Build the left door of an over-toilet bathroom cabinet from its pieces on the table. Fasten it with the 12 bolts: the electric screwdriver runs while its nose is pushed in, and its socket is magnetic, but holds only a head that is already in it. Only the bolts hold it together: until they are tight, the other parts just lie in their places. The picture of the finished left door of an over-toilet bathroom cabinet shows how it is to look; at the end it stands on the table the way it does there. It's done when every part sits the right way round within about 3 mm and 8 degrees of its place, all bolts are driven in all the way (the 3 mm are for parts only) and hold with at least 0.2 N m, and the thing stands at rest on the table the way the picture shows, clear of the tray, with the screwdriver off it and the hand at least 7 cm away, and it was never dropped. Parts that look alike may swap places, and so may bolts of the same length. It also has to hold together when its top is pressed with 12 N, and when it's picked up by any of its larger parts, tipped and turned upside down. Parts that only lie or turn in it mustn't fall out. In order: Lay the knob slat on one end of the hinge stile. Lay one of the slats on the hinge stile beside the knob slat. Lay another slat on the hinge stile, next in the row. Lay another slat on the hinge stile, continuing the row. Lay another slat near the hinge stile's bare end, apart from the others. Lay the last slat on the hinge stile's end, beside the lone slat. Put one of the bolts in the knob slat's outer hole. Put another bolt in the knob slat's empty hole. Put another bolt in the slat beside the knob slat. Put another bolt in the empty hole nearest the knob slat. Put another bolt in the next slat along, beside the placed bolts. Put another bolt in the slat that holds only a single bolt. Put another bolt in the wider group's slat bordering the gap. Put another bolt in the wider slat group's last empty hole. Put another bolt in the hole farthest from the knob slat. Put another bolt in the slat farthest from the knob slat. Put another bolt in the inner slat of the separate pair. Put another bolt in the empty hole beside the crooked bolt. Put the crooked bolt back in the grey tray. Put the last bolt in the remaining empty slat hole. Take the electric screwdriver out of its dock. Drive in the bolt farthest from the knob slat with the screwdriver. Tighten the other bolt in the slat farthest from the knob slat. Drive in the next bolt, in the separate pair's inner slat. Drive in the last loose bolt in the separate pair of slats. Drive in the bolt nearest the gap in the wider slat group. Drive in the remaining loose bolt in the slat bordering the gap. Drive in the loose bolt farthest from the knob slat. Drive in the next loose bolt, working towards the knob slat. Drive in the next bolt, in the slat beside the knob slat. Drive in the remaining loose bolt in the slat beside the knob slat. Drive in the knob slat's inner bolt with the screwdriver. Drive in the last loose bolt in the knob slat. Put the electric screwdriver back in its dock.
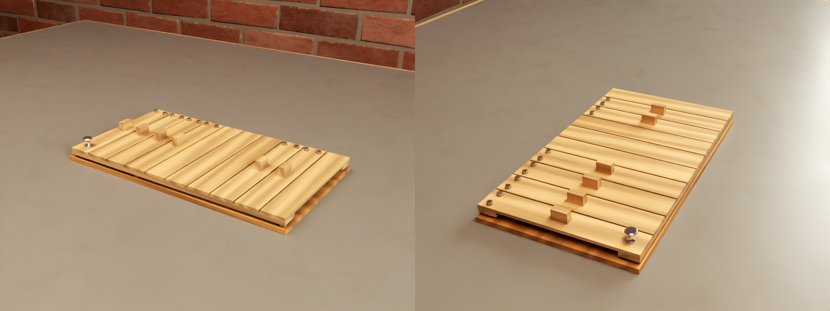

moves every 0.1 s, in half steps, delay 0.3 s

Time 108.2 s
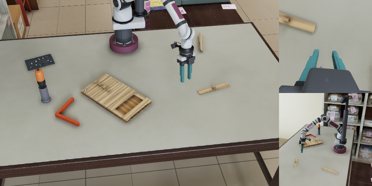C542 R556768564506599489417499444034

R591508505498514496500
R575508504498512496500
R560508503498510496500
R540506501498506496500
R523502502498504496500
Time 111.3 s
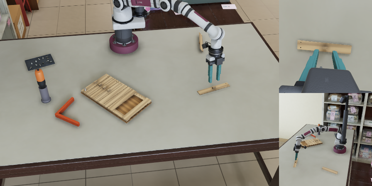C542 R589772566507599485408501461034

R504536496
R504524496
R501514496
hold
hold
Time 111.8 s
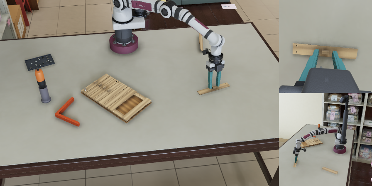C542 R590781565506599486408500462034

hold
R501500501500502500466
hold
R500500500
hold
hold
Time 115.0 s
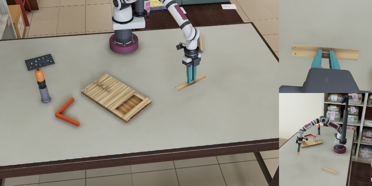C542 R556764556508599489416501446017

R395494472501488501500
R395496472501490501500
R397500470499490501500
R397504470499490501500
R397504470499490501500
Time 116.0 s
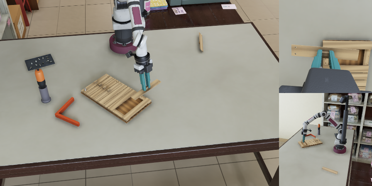C542 R502763541511599491429502430017

R450546487499496501500
R474542493
R490526496
R497514497
hold
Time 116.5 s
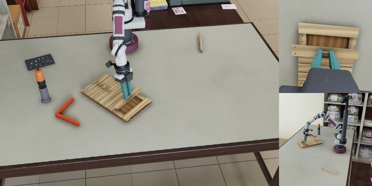C542 R482772536513599491434501425017

hold
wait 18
R499502501
R499506501
R500512500
R500514500
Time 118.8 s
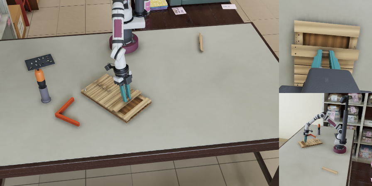C542 R482775536512599490434501425017

R500510500
R500506500
R499506499
R499506499
R500504500
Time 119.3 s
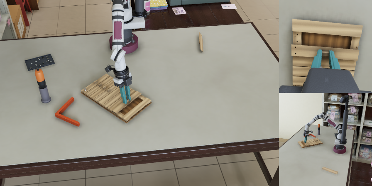C542 R481778536512599490434501425017

R501502501
R501504501
hold
R500504500
hold
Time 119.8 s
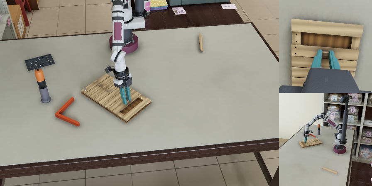C542 R481779536512599490434501425017

hold
R500504500500500500500
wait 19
R500502500
R500500500500500500515
R500500500500500500513
hold
hold
hold
hold
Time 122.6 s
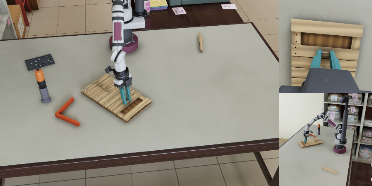C542 R481779536512599490434501425027

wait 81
R500498500
R500494500
R501484501
R511470502500496500500
R530460506499490501500
R559462513499480501500
R584468518500470503493
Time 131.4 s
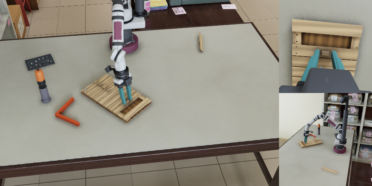C542 R482777536512599490434501425030

R597476524499466504500
R598482530497466503500
R598488535497466500500
R597492540499464501500
R597492543499464501500
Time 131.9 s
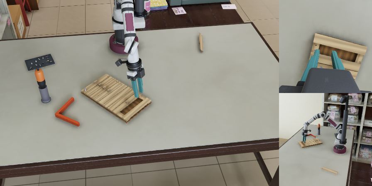C542 R499768539511599491450498413027

R594494548499464501500
R593494553497462500500
R592494557497462500500
R586496563497464500500
R582498567499464501500
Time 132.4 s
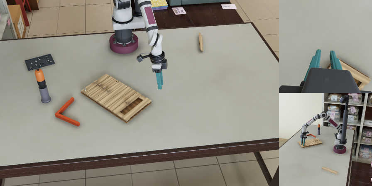C542 R524766550511599492480494402023

R581498572499462501500
R578498575497462500500
R575500577497464500500
R571502579497464500500
R567500583497462500500
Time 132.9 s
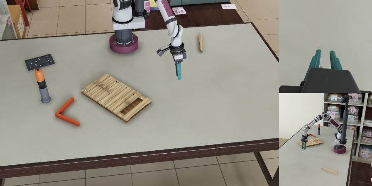C542 R547764567512599493515491401023

R563500585499462501500
R558502588499462501500
R555504591499462499500
R551504596499462499500
R545504599497462500500
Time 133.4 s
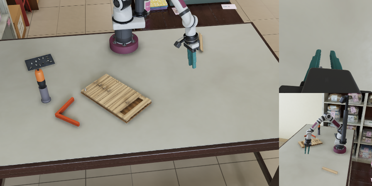C542 R566764589512599493547488412023

R540502599497460500500
R533502601497460500500
R528502602497462500500
R526502602497462500500
R520502605499460499500
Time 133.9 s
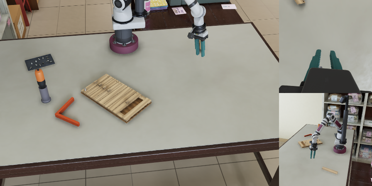C542 R579765614514599494574486435023

R516504607499460499500
R510504607497462500500
R506504600499464501500
R501504582500468500500
R498504561500476500500
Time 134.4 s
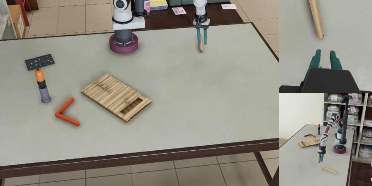C542 R585765642516599495592484466023

R499502537500486500500
R499500518501494499500
R499500507
hold
hold
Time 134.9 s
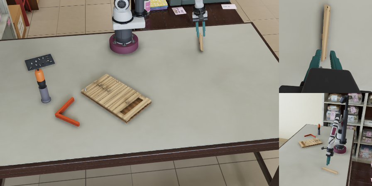C542 R586766661516599496598484489023

hold
hold
hold
hold
hold
hold
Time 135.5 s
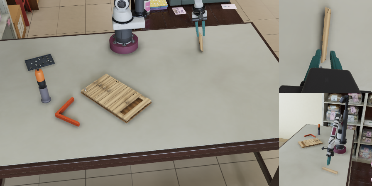C542 R586766662517599497598483490023

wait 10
R500502500
R500506500
R499514499
R500526497
R501534496
R503536497
R504532498
R503520500
